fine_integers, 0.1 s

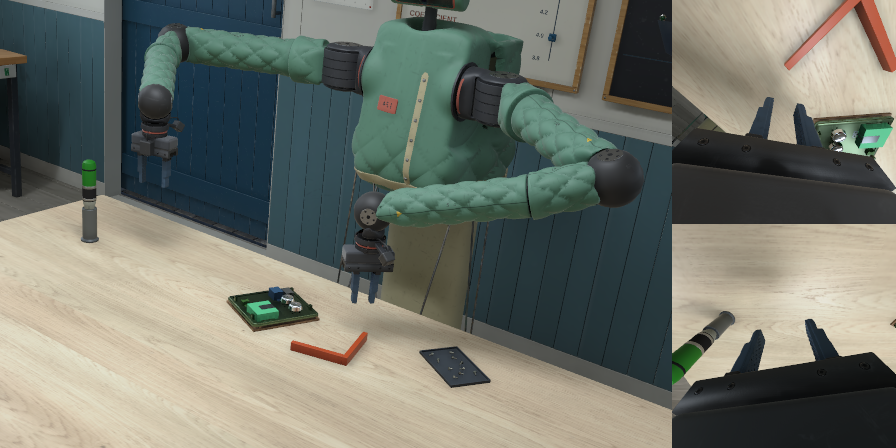R 619 -450 204, 0 0 -100, -23 97 0, 58. L 598 203 88, 0 -1 -100, 72 -69 1, 30. Base. Camera 2083 1067 898, -79 -51 -35, -57 82 9
61922,-45035,20386,-3612,31167,0,5756,59812,20303,8838,28823,12276,-20,2964,0,0,0

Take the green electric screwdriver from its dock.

63711,-49894,22200,237,31392,-70,5756,59023,25674,8652,28522,13199,-3,2964,-2,-1,3
